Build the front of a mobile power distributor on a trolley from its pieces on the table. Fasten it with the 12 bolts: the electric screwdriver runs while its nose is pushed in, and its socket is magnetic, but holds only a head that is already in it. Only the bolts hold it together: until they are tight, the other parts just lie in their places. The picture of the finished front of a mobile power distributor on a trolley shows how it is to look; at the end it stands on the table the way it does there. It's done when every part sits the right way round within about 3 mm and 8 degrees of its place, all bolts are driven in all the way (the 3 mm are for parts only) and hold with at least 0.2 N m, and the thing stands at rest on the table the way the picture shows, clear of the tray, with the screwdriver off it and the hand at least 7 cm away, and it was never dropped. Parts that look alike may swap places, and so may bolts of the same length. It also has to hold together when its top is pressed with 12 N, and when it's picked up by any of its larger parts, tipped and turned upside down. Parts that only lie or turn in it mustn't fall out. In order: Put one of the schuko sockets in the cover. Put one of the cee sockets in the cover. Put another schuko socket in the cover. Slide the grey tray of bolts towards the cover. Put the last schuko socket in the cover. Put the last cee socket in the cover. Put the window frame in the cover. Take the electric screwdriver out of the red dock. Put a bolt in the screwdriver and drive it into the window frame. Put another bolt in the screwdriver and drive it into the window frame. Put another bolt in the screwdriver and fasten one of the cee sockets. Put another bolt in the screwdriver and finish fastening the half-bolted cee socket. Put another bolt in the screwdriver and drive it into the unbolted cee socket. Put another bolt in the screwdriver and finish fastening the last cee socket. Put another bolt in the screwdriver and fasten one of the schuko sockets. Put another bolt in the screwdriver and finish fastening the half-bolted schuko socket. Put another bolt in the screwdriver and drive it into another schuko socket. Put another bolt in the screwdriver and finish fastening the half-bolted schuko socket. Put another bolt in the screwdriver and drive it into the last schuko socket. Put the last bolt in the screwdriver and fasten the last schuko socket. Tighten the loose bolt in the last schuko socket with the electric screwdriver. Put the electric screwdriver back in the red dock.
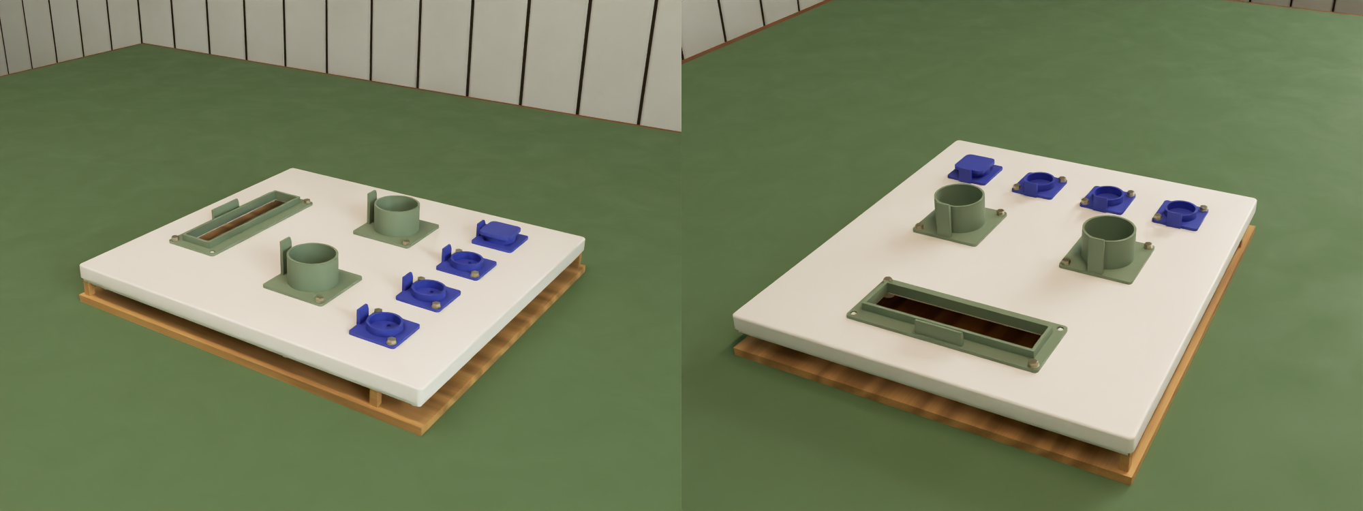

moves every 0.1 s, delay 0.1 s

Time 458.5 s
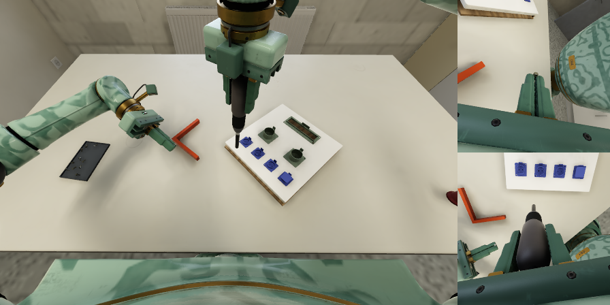C558 R497559314501600499581499442034e569509305 L460599313577538449474446420001e386566282 E500558

R457491486 L533508488522513468500e515523501
R463495489 L529508488521511471500
R472498491 L524505489518508476500
R482505493 L518506489513505482500
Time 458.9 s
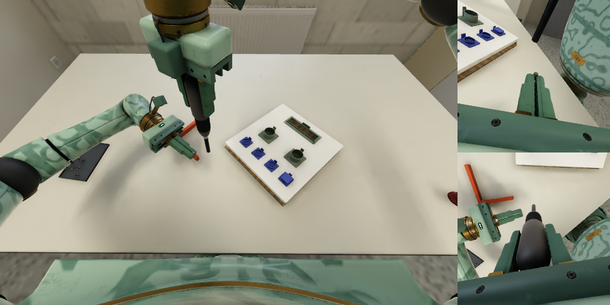C558 R481557309501600499581499442034e553507305 L474604309580520444445489417001e392575282 E500558

R491507498 L510503495507503490500
R497507500
R500504499e500507502
L500499499500500500500e500500499
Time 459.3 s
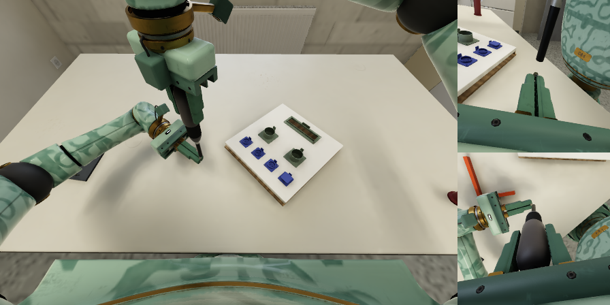C558 R478560308500600499581499442034e551510306 L477605308581516443442499418001e394577282 E500558

hold
hold
R500497500
hold
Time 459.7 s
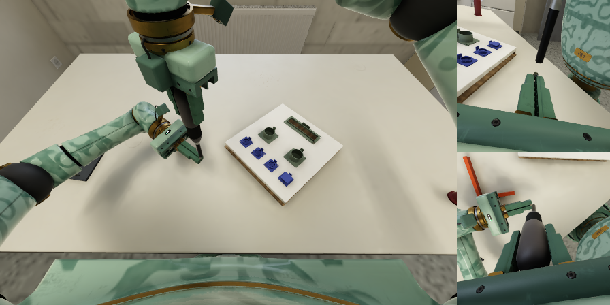C558 R478560308500600499581499442034e551510306 L477605308581516443442499418001e394577281 E500558

hold
hold
hold
hold
hold
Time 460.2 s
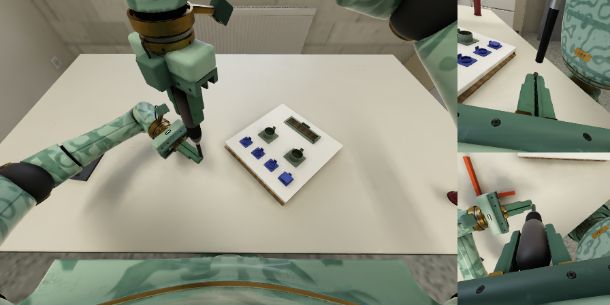C558 R478560308500600499581499442034e551510306 L477605308581516443442499418001e394577281 E500558

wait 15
R500500500
R499501500
R498503500
R498503500
R499503500
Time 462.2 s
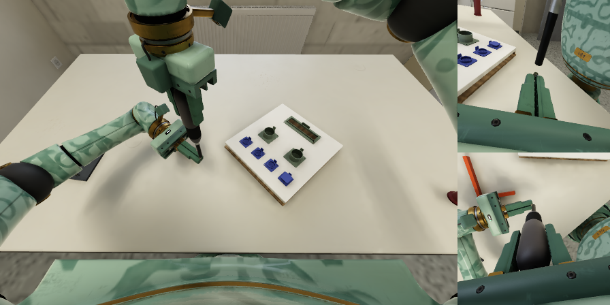C558 R478561308500600499581499442034e550511306 L477605308581516443442499418001e394577281 E500558

R499503500
R498503500 L500499499
R498502501
R500501501
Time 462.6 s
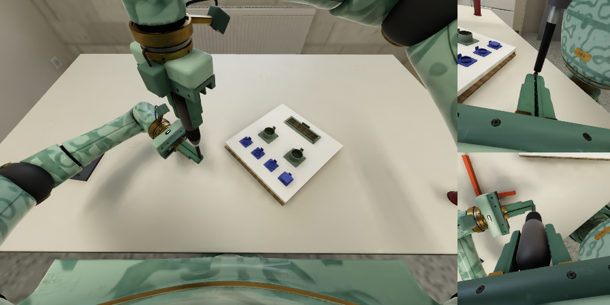C558 R477563309500600499581499442034e550512306 L477605308581516443442499418001e394577281 E500558

R501501500
R500501499
R499502499
R499503499
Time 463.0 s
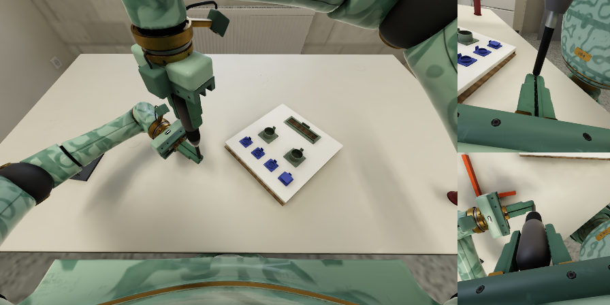C558 R477564309500600499581499442034e550512306 L477605308580517443442499418001e394577281 E500558

R500504499
R501504499 L500497500500500499500
R501504499
hold
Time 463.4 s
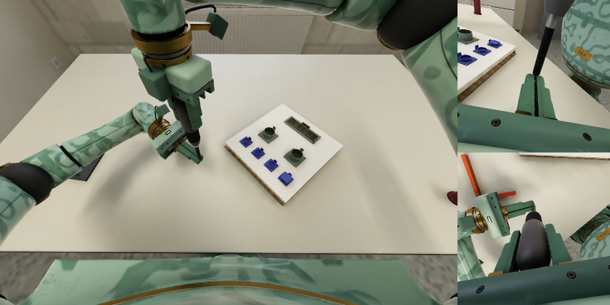C558 R477565309500600499581499442034e550513306 L477605308581517443442499418001e394577281 E500558

R501502500
R500501500
hold
R500499499
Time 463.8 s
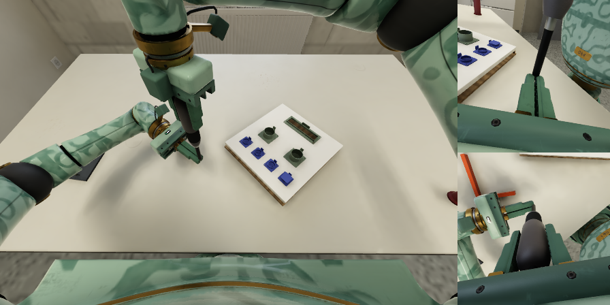C558 R477565309500600499581499442034e550513306 L477605308580517443442499418002e394577281 E500558

R500497499
R500497499 L501498499
hold
hold
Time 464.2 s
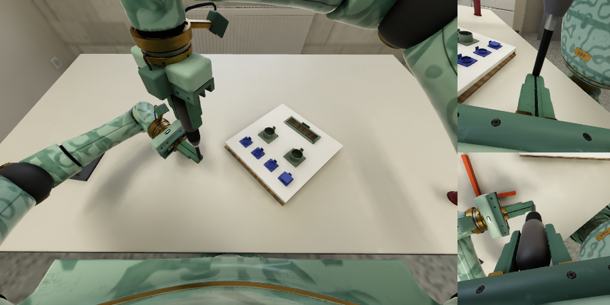C558 R477564309501600499581499442034e550512306 L477604308581516443442500418001e394577281 E500558

hold
hold
hold
hold
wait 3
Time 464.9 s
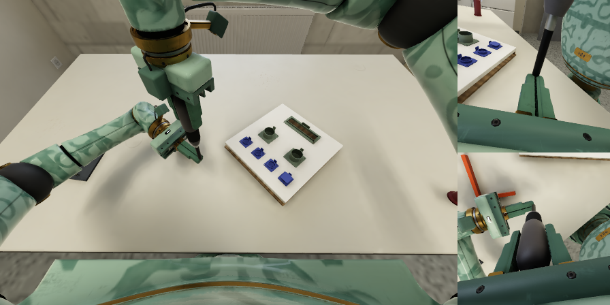C558 R477564309501600499581499442034e550512306 L477605308581516443442499418001e394577281 E500558

hold
hold
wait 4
L500499499500500500521
hold
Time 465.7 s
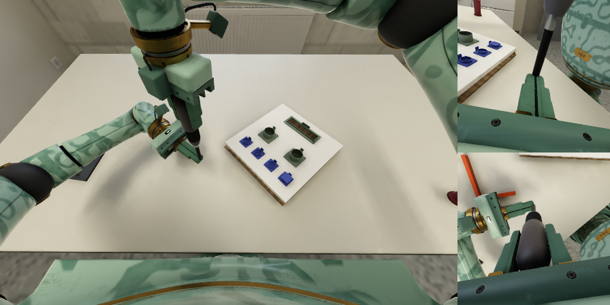C558 R477564309501600499581499442034e550512306 L477605308581516443442499418001e394577281 E500558

hold
hold
hold
hold
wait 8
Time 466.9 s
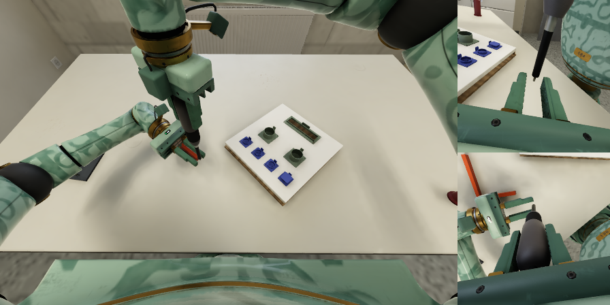C558 R477564309500600499581499442034e550513306 L477604308581516443442499418022e394577281 E500558

hold
hold
hold
hold
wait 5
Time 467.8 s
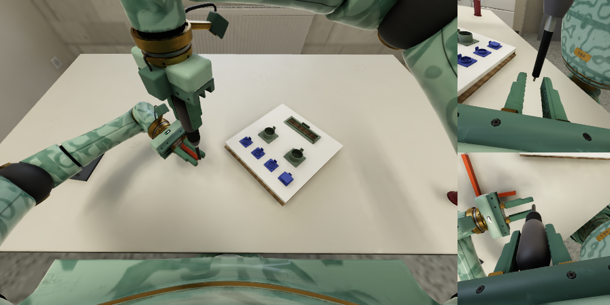C558 R477564309500600499581499442034e550513306 L477604308581516443442499418022e394577281 E500558

hold
hold
hold
hold
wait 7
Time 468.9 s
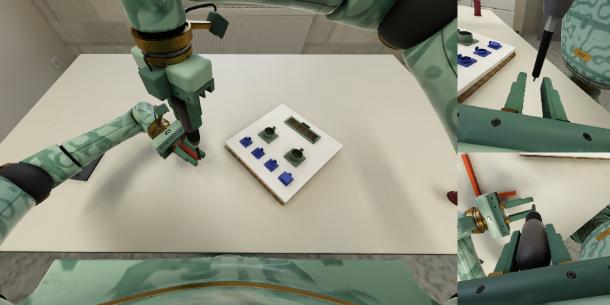C558 R477564309500600499581499442034e550513306 L477604308581516443442499418022e394577281 E500558

hold
hold
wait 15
R501498500
R505496502
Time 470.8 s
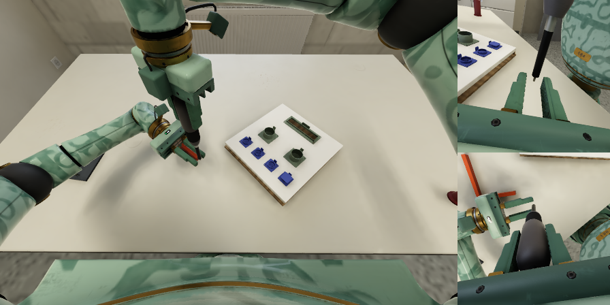C558 R477564309500600499581499442034e550513306 L477604308581516443442499418022e394577281 E500558

R509493505
R517492510 L501500500
R525494516 L500500500
R533498523 L499499503500499501500
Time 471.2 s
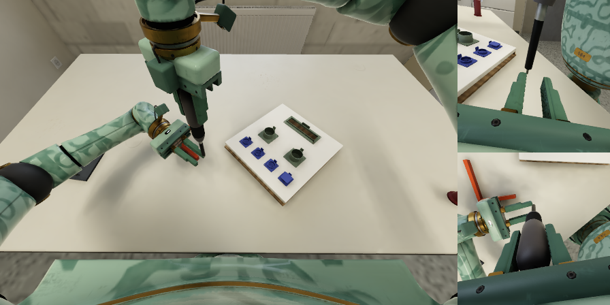C558 R482562313500600499581499442034e557511306 L477605308581516443442499418022e394577281 E500558

R539501527 L497499507501499502493
R543503529 L501499513501497504500
R544504530 L509500519501495506500
R544503530 L520501524502491509500
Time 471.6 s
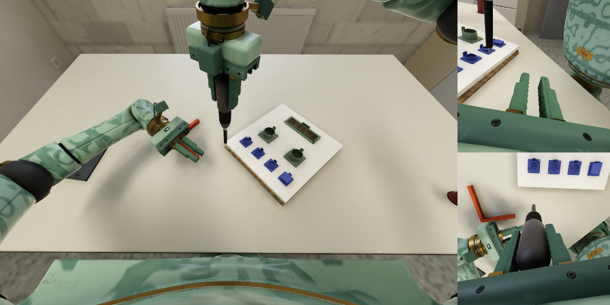C558 R499564325500600499581499442034e572512305 L477604312582520446445498416015e396575284 E500558

R543502529 L529503529503488512500
R542501530 L535503532504486513500
R542500531 L538503533504485513500
R542499531 L539502533504484512500
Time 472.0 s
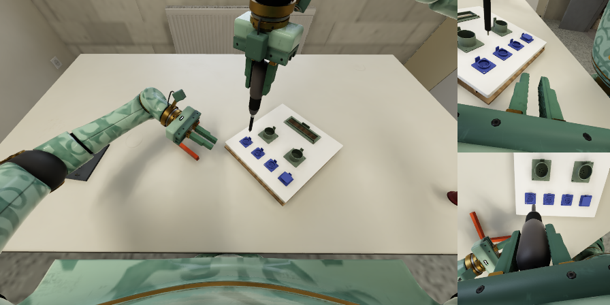C558 R518565338500600499581499442034e583512302 L489606325585536462461493408015e403574290 E500558

R543498530 L538502533504482511500
R543499530 L538503534504481509500
R543500530 L538505534504481508500
R542504529 L536508533504482506500
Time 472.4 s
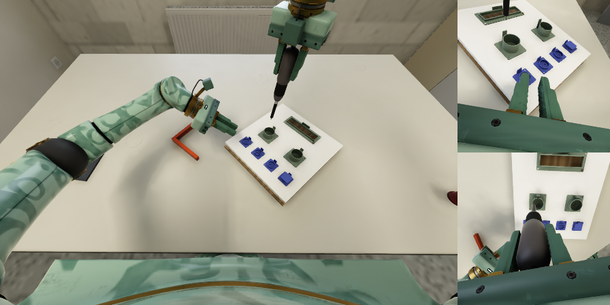C558 R537565351500600499581499442034e589512300 L506607339585551485486494401015e415573296 E500558

R541508528 L534511531504482505500
R535513524 L529514527503484504500
R529516520 L522516521503487503500
R521519514 L514517513503491502500
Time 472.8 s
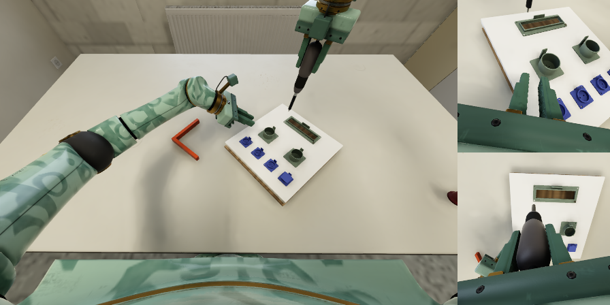C558 R553570363500600499581499442034e590516300 L519612352582557507510498401015e426574298 E500558

R513519509 L508516507502495501500
R506516504 L503513503501497500500
R502512501 L501510500
R500506499 L499507499
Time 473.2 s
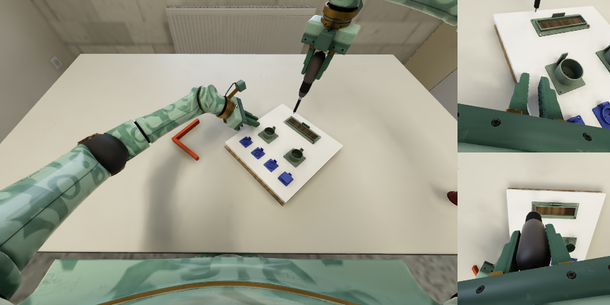C558 R559579366500600499581499442034e590520301 L523619355581557513517500401015e430576297 E500558

L499504499
hold
hold
hold
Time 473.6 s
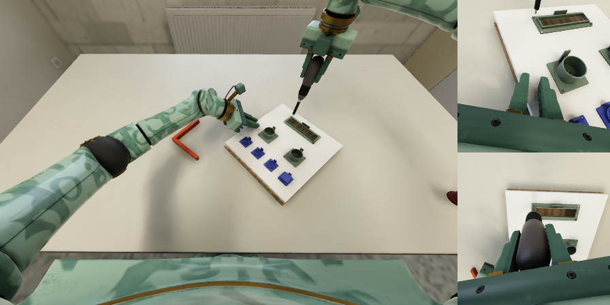C558 R559580366500600499581499442034e591520301 L523620355581557514517500401015e430576297 E500558

hold
hold
hold
hold
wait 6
